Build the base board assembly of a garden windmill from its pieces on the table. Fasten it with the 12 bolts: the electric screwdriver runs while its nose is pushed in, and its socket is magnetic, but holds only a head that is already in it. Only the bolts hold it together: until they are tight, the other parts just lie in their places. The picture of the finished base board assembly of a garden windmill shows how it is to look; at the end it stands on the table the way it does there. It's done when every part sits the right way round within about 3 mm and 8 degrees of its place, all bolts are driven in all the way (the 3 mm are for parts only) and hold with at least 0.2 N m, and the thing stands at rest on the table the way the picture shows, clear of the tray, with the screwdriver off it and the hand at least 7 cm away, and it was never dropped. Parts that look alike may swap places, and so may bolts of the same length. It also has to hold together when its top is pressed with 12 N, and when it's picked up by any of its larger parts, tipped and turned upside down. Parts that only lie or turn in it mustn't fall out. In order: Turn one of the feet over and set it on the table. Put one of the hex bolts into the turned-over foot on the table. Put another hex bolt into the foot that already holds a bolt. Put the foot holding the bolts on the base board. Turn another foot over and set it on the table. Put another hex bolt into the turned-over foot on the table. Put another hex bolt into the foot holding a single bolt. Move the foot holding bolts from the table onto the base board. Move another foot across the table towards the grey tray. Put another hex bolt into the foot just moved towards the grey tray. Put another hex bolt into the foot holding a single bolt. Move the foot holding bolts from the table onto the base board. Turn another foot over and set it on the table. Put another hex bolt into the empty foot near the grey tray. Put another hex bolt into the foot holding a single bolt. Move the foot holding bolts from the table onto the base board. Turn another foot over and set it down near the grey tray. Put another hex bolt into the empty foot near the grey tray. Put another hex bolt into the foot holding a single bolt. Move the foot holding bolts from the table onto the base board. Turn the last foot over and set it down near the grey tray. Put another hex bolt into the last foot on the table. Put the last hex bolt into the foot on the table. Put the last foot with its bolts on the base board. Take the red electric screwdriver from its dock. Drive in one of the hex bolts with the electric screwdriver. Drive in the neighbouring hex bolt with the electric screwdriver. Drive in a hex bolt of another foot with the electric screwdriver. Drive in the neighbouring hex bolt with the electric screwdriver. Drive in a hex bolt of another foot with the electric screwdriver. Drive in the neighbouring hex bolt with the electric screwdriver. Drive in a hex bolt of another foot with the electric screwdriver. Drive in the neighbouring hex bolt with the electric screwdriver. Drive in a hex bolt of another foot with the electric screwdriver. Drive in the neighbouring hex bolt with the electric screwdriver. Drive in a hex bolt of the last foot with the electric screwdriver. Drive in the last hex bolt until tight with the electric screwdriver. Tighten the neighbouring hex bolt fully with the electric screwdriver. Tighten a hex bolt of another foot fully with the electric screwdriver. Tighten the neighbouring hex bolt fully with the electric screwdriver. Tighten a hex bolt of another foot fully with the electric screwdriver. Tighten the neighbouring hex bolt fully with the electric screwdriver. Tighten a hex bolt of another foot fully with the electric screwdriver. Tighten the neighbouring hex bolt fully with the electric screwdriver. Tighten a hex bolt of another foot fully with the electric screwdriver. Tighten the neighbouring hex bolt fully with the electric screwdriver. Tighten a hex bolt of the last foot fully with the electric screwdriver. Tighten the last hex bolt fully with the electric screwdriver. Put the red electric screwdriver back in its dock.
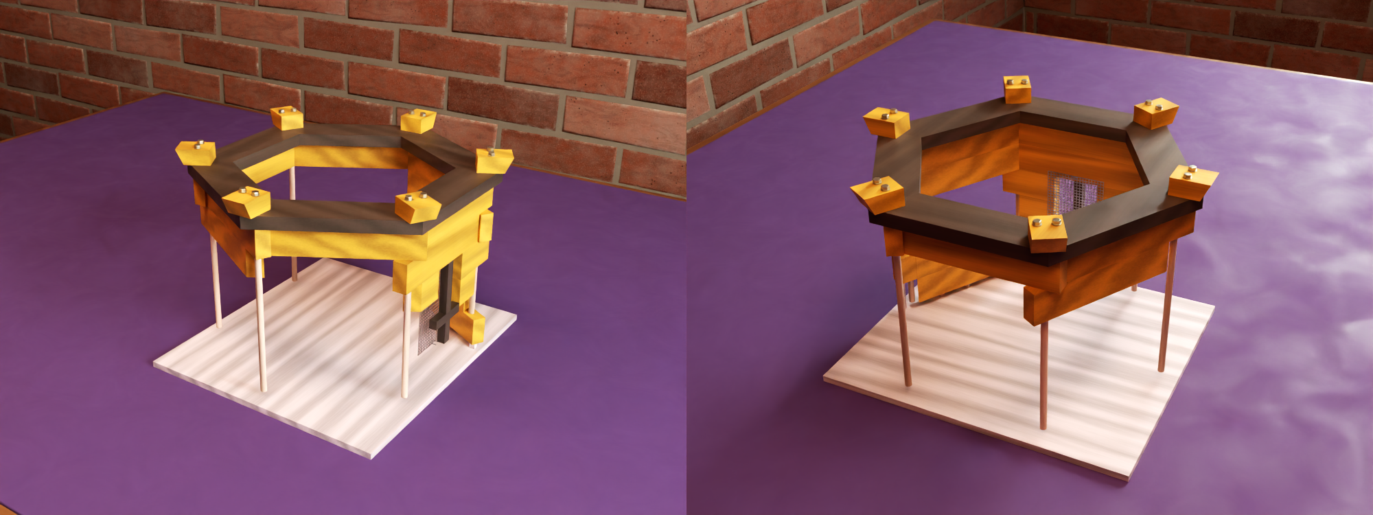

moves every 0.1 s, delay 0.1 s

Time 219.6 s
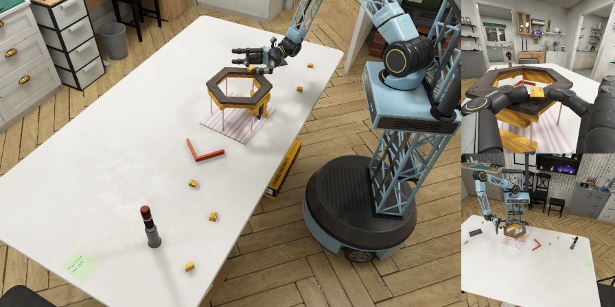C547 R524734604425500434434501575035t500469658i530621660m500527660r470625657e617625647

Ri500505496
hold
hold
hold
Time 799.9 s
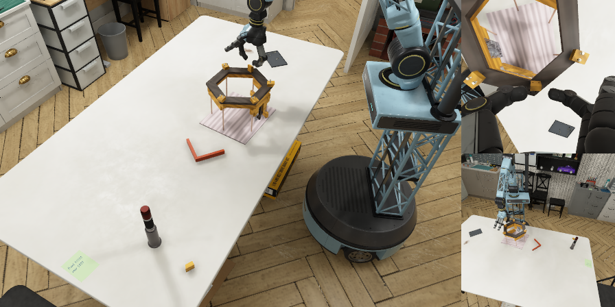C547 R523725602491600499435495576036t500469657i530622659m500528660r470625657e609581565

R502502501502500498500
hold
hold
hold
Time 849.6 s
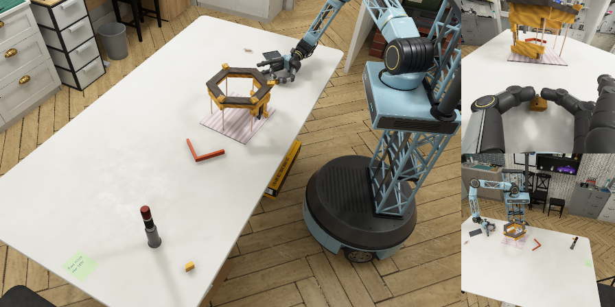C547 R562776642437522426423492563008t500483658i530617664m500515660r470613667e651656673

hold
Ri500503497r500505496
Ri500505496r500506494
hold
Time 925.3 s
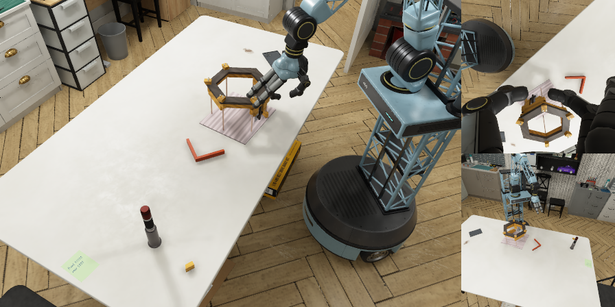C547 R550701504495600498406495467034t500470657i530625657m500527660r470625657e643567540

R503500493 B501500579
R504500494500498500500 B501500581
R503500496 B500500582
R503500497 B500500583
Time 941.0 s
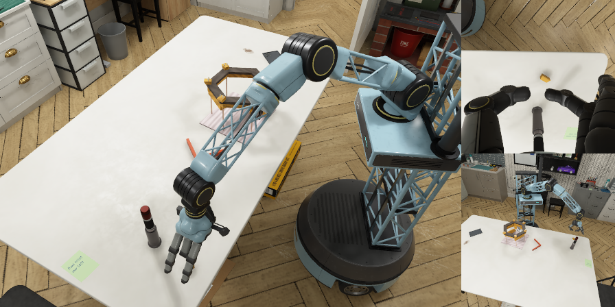C547 R471753389498600496459496409023t500475657i530613666m500521658r470613666e550633462

R486514494499470500500t500499501i500512491m500503502r500512491
R488516495499470500500
R489519495500470500500
R490520496500470501500
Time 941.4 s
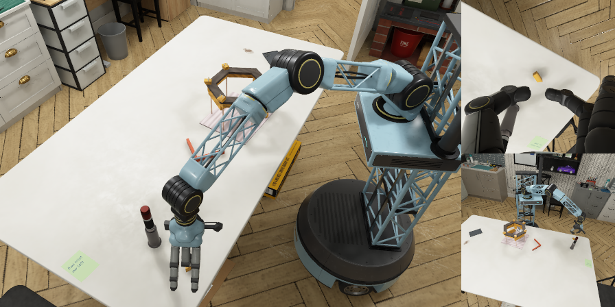C547 R466758387500600495497495400025t500475658i530622660m500523660r470622659e545642463

R492523497500470501500i500503497
R494524498499471500500
R496524498499476500500i500503497
R498522498500482501500
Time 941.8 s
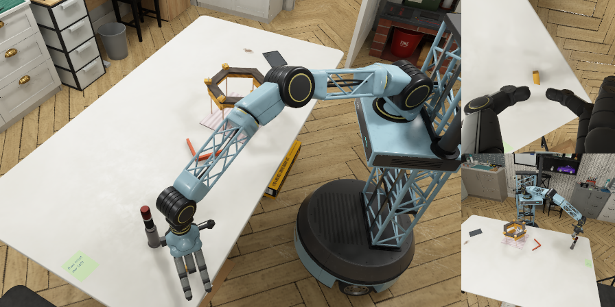C547 R463768386503600495539494408027t500474658i530622659m500524660r470624657e541655463

R500519499500490501500
R500514500
R500508502
hold
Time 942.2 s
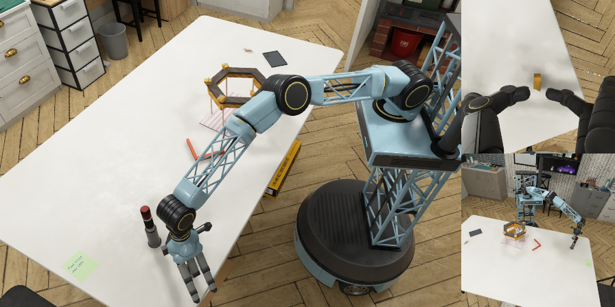C547 R463775386503600495550495414027t500474658i530622659m500524660r470624657e539661462

hold
hold
R500500500
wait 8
R500501500
R500506500
R500510500
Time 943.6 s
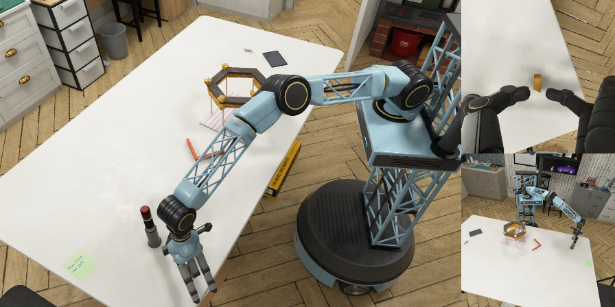C547 R463776386502600495550495414027t500474658i530622659m500524660r470624657e539661462

R500511500
R500509500
R501508500
R501507500500501500500
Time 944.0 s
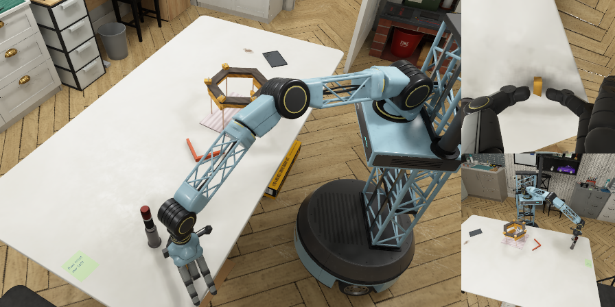C547 R463780386502600495550495414027t500474658i530622659m500524660r470624657e539664461

R501505500
R501503500
R500502500
R500501500
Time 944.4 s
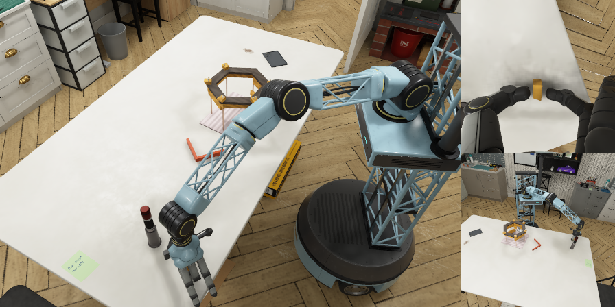C547 R463782385502600495549495413027t500474658i530622659m500524660r470624657e539666461

hold
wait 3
Rt500501500i500503497m500499500
Rt500505500m500496500
Rm500495500
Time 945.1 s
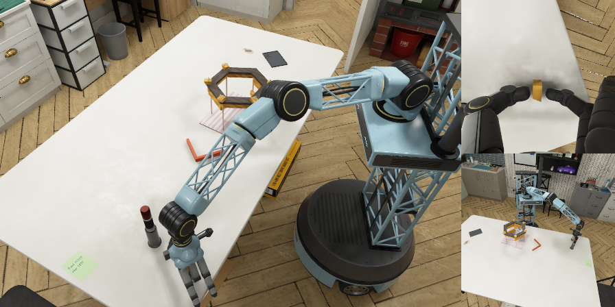C547 R463783385502600495549495413026t500474658i530622660m500523660r470624657e539666461

Rt500505500i500503497m500495500
Rm500495500
Rt500503500m500495500
Rt500503500m500495500
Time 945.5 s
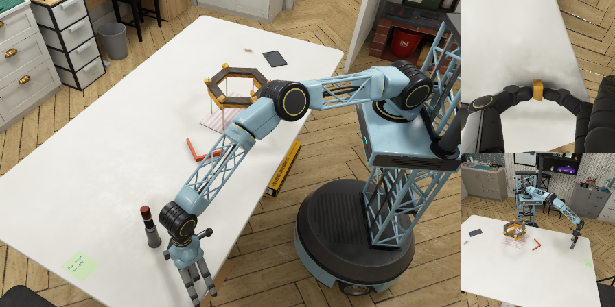C547 R463783385502600495549495413015t500479658i530621660m500517660r470624657e539666461

Rt500504500m500495500
Rt500500499i500503497m500498499r500499501
Rt500500498i500500499m500498498r500496503
Ri500499501r500495505
Rt500503499i500499501m500496499r500494505
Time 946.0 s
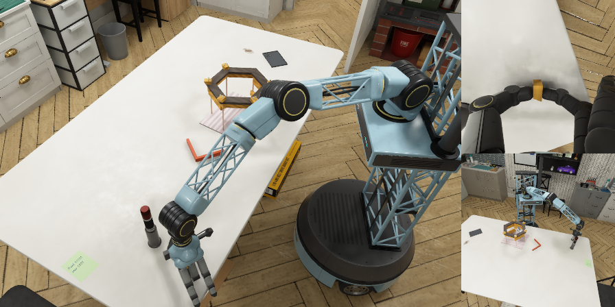C547 R463782385502600495549495413012t500480658i530620662m500515660r470623658e539666461

Ri500499500m500497499r500493506
hold
Rr500497502
Ri500495504r500501499
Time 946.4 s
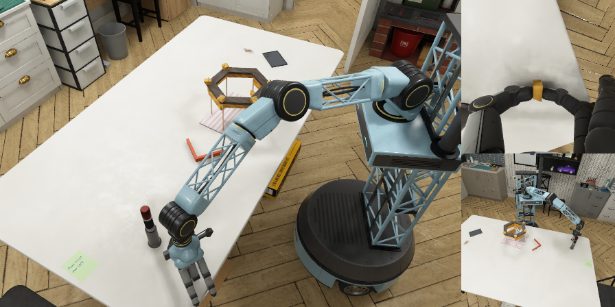C547 R463783385502600495549495413011t500480658i530616664m500515660r470616665e539666461

Ri500494504
hold
hold
hold
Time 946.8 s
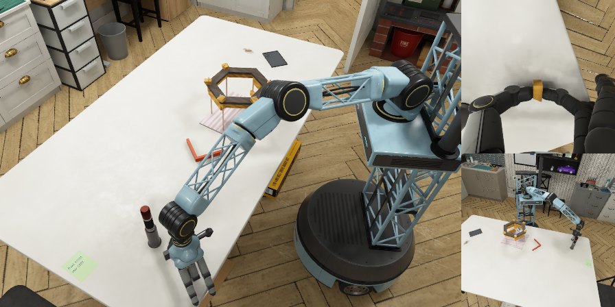C547 R463783385502600495549495413011t500480658i530610668m500515660r470613666e539666461

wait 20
R500496501m500496498
R500489502
R502482509500501500500
R505479520500503499500t500502499e498472521
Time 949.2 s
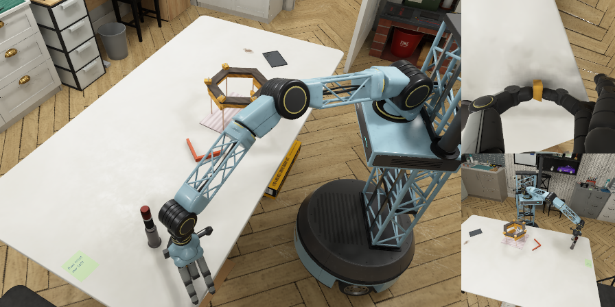C547 R463780386502600495549495413011t500480658i530610668m500515660r470613666e539664461

R508476532500507500500
R511476540500509500500
R514476545500511499500
R513478548500512499500
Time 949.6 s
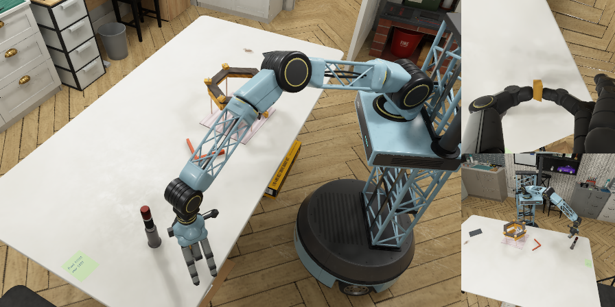C547 R467770400501600495540495409011t500480658i530610668m500515660r470613666e539648472

R513479550500514499500
R514479549500515499500
R513479549500515499500
R513480550501516499500
